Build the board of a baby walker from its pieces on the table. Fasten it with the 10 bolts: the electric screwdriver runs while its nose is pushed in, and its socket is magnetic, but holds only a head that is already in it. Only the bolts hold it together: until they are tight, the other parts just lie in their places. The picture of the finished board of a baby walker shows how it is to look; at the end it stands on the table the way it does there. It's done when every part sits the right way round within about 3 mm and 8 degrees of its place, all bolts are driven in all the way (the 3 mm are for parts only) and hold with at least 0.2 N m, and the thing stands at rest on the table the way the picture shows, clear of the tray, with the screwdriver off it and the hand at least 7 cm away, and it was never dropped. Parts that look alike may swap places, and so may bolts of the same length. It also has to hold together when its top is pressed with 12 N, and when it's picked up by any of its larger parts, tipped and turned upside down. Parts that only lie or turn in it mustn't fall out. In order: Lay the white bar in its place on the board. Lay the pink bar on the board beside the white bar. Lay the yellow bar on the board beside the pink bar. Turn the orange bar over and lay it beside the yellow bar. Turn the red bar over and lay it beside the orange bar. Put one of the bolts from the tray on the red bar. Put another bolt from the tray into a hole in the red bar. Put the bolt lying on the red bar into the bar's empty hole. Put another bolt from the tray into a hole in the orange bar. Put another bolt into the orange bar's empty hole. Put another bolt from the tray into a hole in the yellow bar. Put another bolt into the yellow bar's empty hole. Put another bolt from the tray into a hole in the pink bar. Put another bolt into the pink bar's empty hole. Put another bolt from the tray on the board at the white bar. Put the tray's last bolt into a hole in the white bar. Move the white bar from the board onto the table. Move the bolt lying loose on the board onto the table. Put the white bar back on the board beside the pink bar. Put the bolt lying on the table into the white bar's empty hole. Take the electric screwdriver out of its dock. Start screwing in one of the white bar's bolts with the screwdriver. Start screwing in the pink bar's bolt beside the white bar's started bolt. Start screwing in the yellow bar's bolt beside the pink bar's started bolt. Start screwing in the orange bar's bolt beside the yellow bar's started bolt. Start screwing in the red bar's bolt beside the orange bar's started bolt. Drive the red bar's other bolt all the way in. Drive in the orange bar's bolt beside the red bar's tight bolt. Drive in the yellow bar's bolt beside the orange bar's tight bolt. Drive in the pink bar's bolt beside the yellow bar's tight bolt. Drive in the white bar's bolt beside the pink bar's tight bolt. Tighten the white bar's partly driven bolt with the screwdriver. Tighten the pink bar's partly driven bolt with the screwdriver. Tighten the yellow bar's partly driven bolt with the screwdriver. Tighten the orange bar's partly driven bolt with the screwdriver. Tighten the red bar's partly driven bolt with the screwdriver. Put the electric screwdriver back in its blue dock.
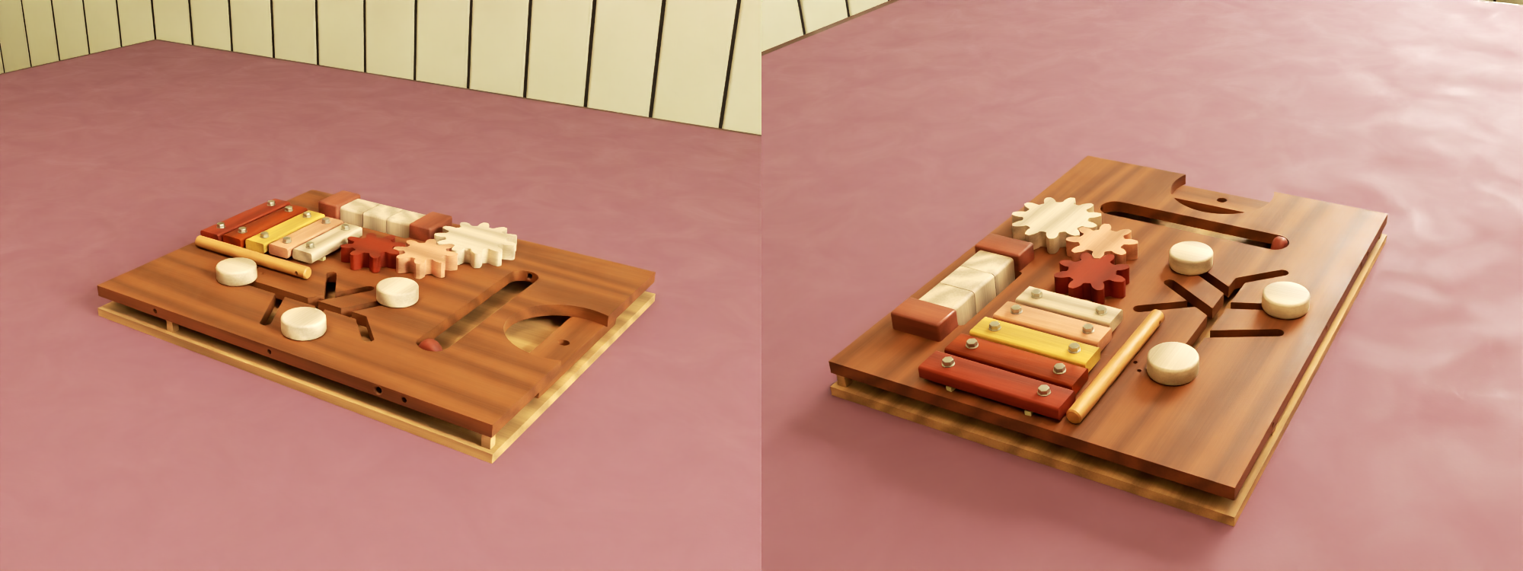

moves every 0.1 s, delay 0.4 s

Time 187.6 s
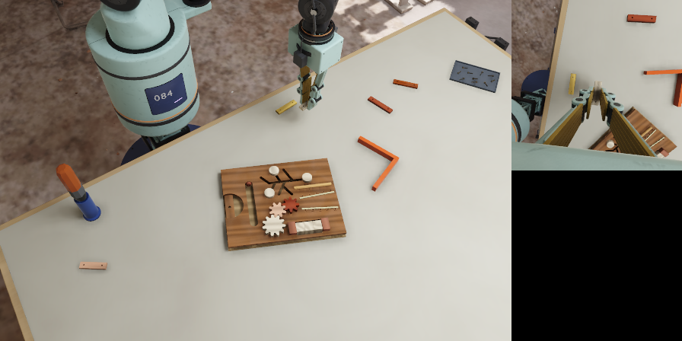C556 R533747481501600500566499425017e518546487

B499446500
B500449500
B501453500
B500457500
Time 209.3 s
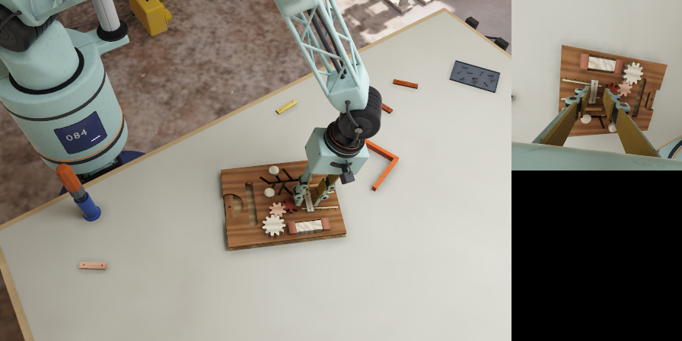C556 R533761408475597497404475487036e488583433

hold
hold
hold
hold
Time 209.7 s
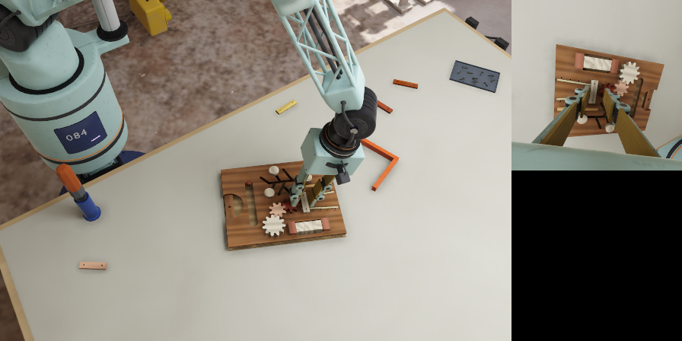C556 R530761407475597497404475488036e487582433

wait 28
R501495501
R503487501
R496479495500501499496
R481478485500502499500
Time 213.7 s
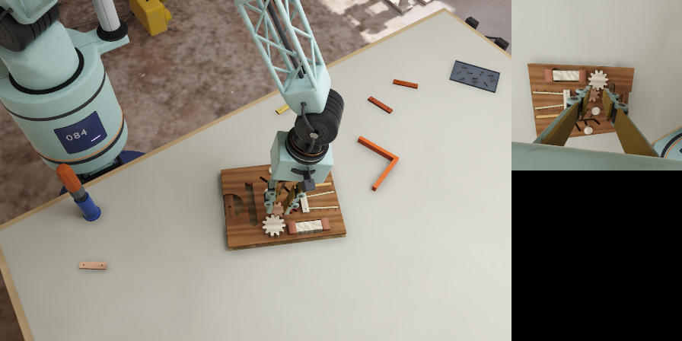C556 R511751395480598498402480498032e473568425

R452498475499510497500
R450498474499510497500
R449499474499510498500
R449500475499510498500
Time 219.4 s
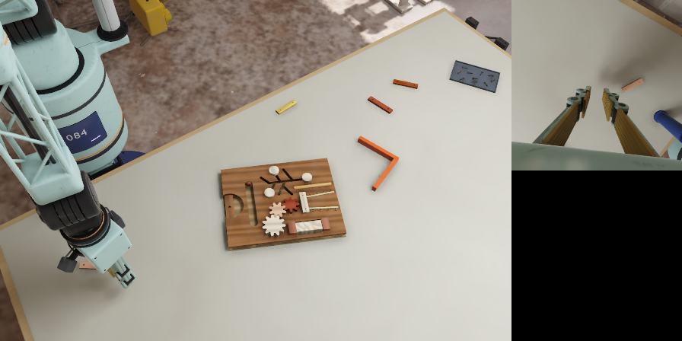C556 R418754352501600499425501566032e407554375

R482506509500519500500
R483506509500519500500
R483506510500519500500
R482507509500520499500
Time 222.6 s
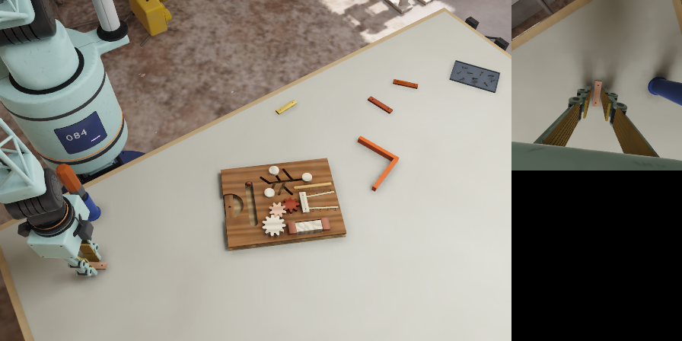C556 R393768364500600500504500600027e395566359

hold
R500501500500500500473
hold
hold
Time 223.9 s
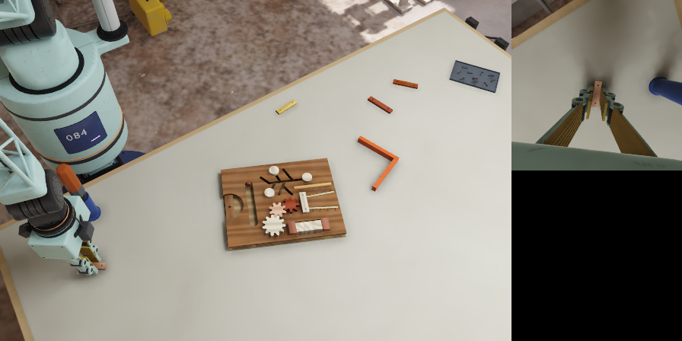C556 R393769364500600500504500600017e395566359

hold
hold
hold
hold
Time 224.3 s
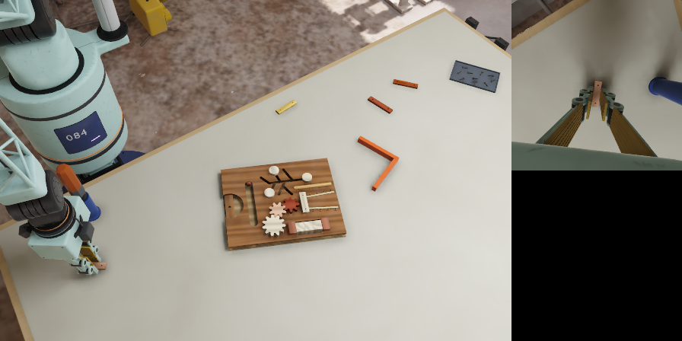C556 R393769364500600500504500600017e395566359

hold
hold
hold
hold
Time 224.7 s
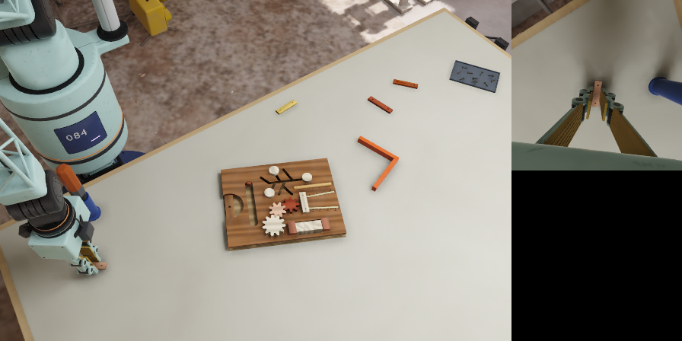C556 R393769364500600500504500600017e395566359

hold
hold
hold
hold
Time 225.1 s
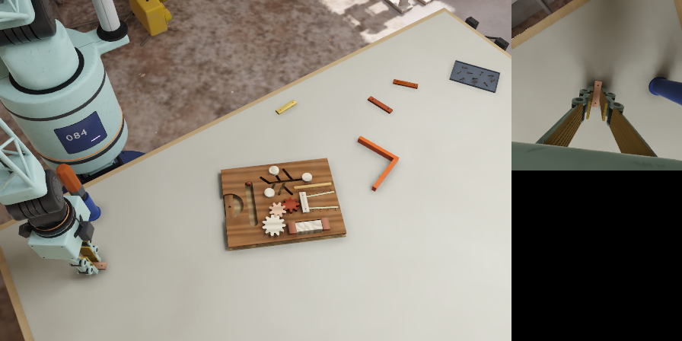C556 R393769364500600500504500600017e395566359

hold
hold
hold
hold
hold
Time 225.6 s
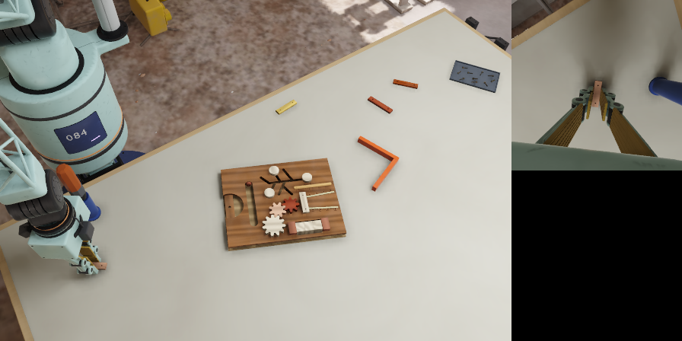C556 R393769364500600500504500600017e395566359

hold
hold
hold
hold
hold
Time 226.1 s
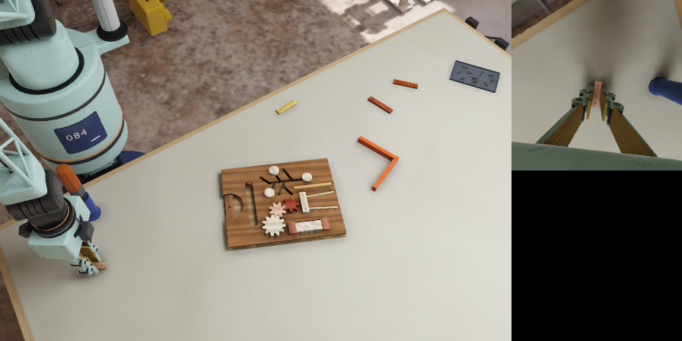C556 R393769364500600500504500600017e395566359

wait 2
R501496499499499500500
R503488497498499499500
R509477492496499498500
R517470484493498497500
R525466478490496497500
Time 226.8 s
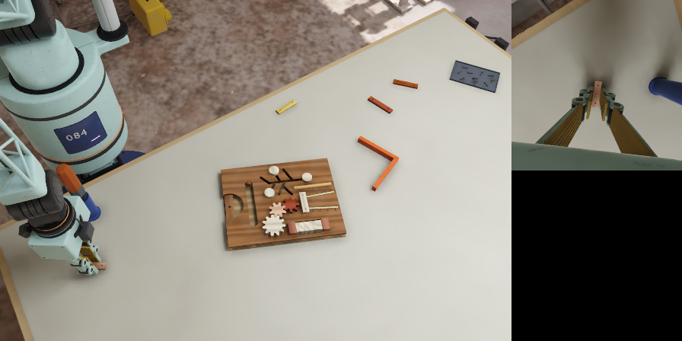C556 R393769364500600500504500600017e395566359

R528464475488496496500
R528463475487496496500
R527462475486496495500
R528462475485495495500
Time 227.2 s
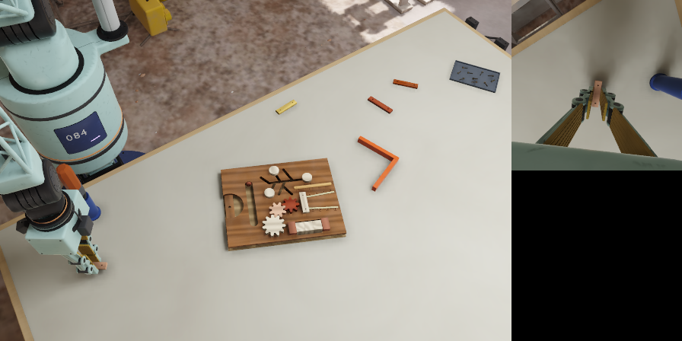C556 R397761361503600494502506600017e395558366

R528462475484495496500
R529462475483495496500
R530463474483495497500
R531463474483495497500
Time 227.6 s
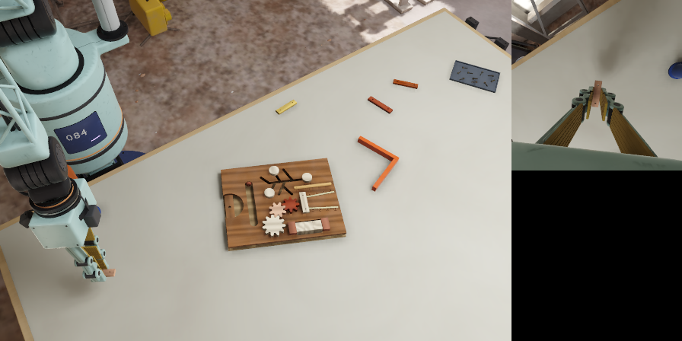C556 R408745350508597478497523597017e397546381

R533463474483496498500
R533463476482496499500
R534461477482496499500
R534461480482495499500
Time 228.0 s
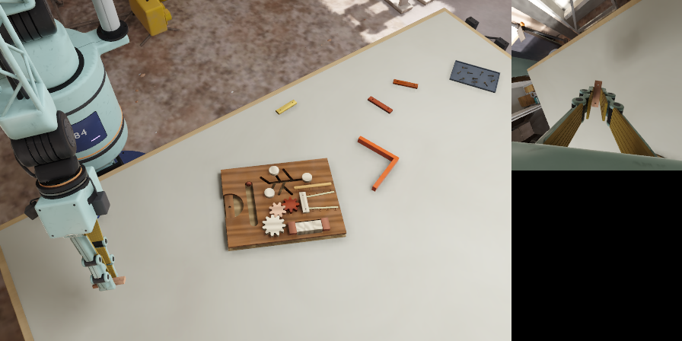C556 R418731342513591460492541591017e400538394

R534461483483495500500
R535462484483496500500
R536461485483496501500
R536461487483496501500
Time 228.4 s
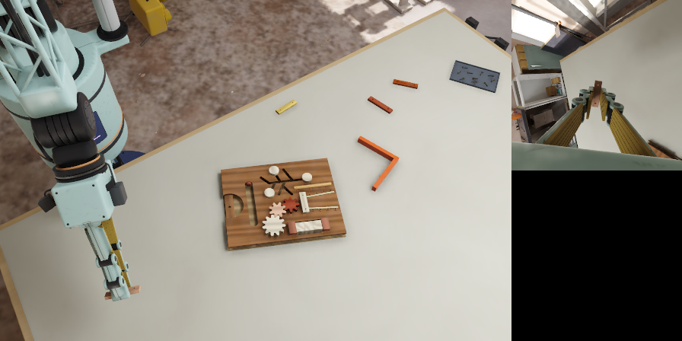C556 R432716332518580442487560579017e404533404

R537461491483497501500
R538462493483497501500
R539463495483498501500
R539462495483498501500
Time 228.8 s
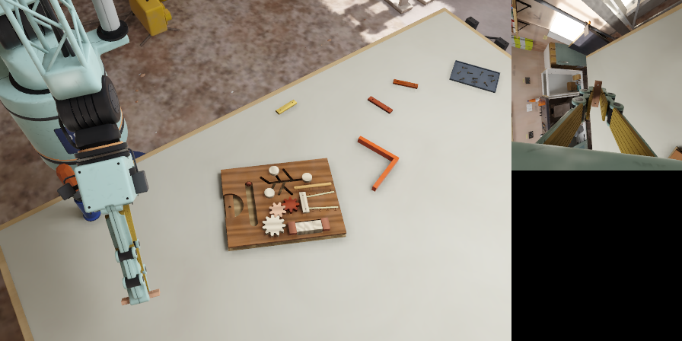C556 R447697324521564426482577561017e410531412

R540461496483498501500
R540462497483499502500
R540462498483500501500
R540463499483501501500
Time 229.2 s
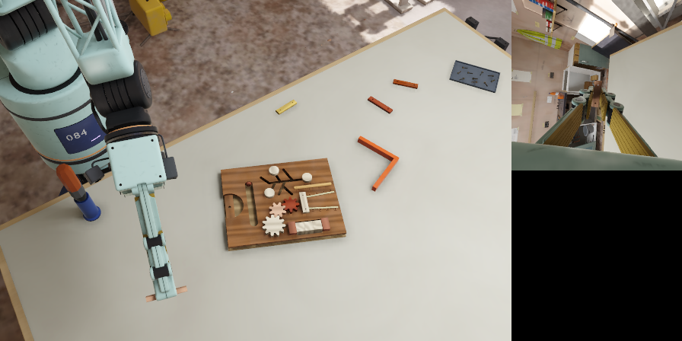C556 R462681321523547415478588543017e417530419

R540464501483502501500
R541463502483502501500
R542463502484503500500
R541463503484504500500
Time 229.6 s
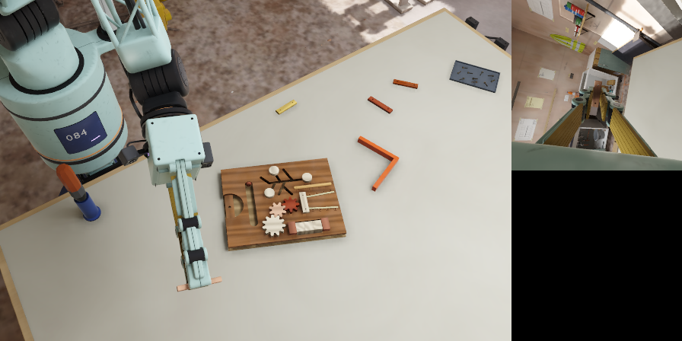C556 R478665320523529407475594523017e425531425

R542464503484505499500
R542464505484506499500
R542464507484507498500
R542464508485508497500
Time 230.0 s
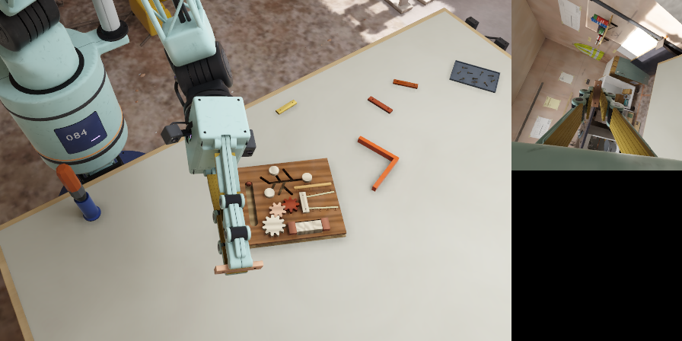C556 R495650321519510402473596505017e436535430

R542464508486509496500
R542464507486509495500
R542463508487508493500
R542462507489507492500
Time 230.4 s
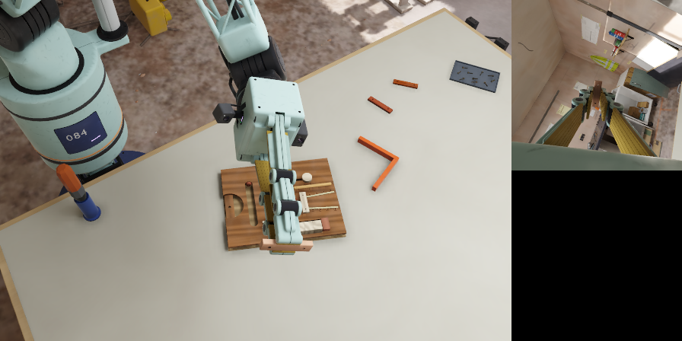C556 R511634323509492401474596490017e448542434

R541463507490504491500
R538467507492502491500
R533471507493500492500
R527477506494498494500
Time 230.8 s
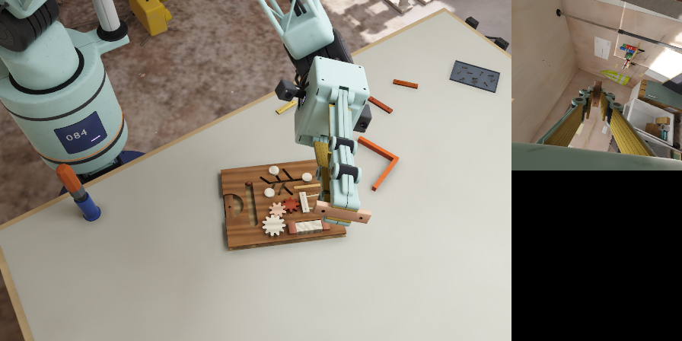C556 R528619326494476403479595478017e461551437

R520483504495497496500
R512490502497497498500
R506496501498498499500
hold
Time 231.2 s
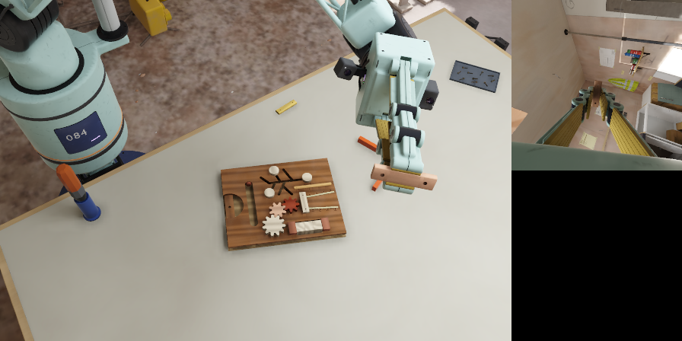C556 R542607329484470406488595472017e470559439

hold
hold
hold
hold
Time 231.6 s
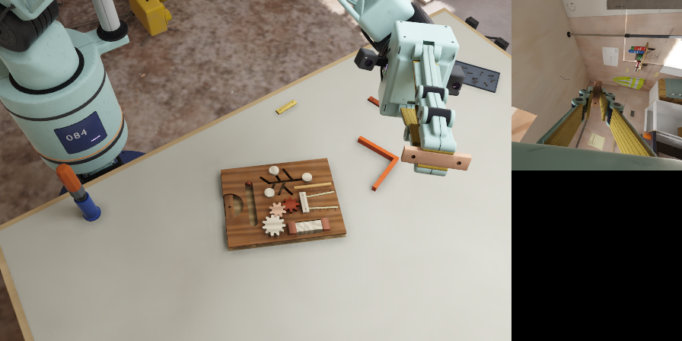C556 R549600331483467407494594467017e472561440

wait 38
R500506503501499502500
R500514508502499505500
R499522513503497510500
R497529515504496514500
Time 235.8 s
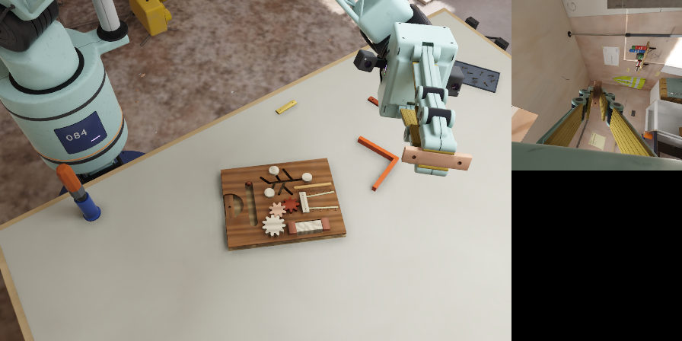C556 R549600331484466407495594467017e472561439

R495529516505495516500
R496527515506495517500
R497523513507496517500
R498522512507495518500
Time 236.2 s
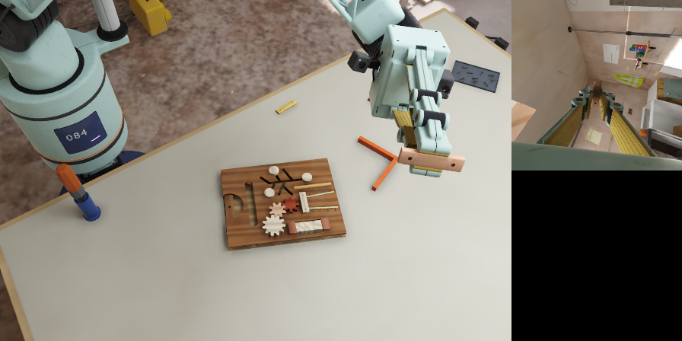C556 R549606333489467406488594468017e471560441

R498520511506494518500
R496519511506494518500
R497519511505494518500
R497518511505493518500
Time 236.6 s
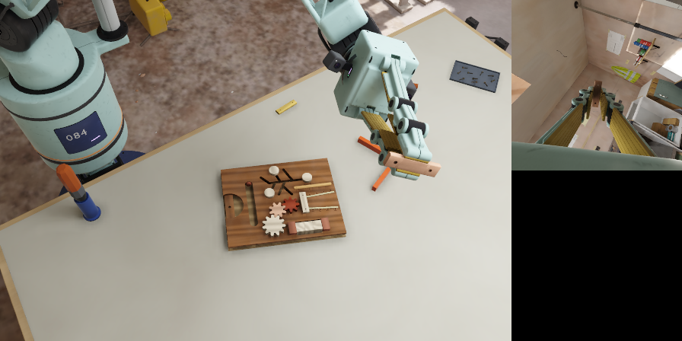C556 R547617340504472404468591472017e468555444

R497519511505492518500
R496519510505492518500
R496520511504492518500
R497520510504493518500
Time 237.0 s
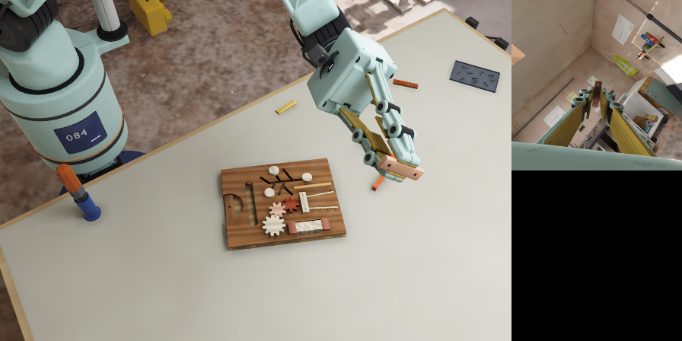C556 R546625344518481404448581474017e462548447

R496520510503492518500
R496520510503492518500
R496520510503491518500
R497520511503491518500
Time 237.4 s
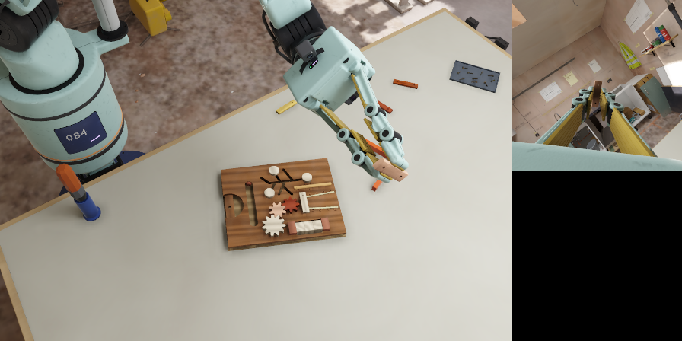C556 R545633349532492406432567471017e455542448

R497520511502490518500
R497520512502490518500
R498522511502490518500
R498522511501490518500
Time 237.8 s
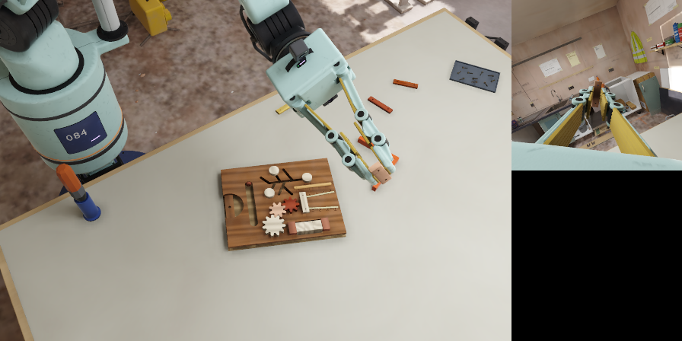C556 R544640352542502409422551465017e449538448

R498522510501489518500
R498521510501489517500
R497521511501488517500
R498521511500488517500
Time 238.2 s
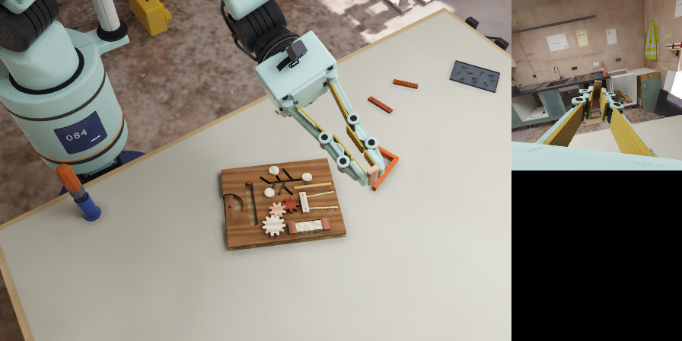C556 R543649358552517416416529454017e443534448

R498521511500488517500
R499522512499488516500
R498522513499488516500
R498523513499487516500
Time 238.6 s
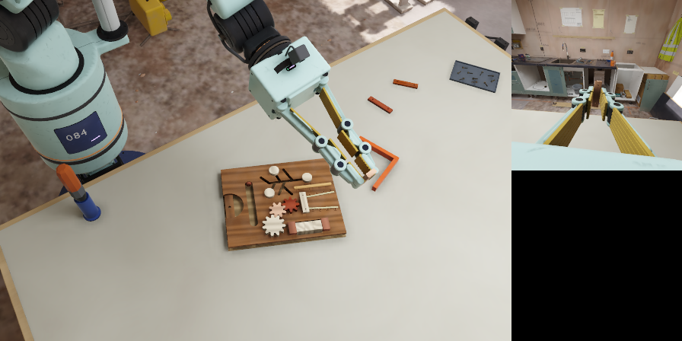C556 R543657361557528423418510443017e439532447

R497523512499487515500
R497522511499487515500
R499522510498486515500
R500522510498486515500
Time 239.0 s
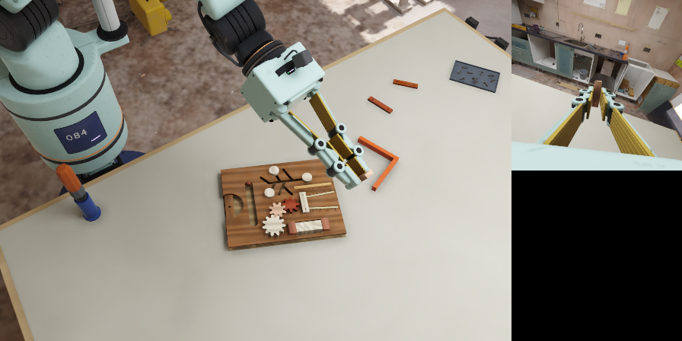C556 R542667367561541433430488429017e436531446

R499522510498486515500
R498522511498486514500
R499521511498486514500
R500521510498486513500
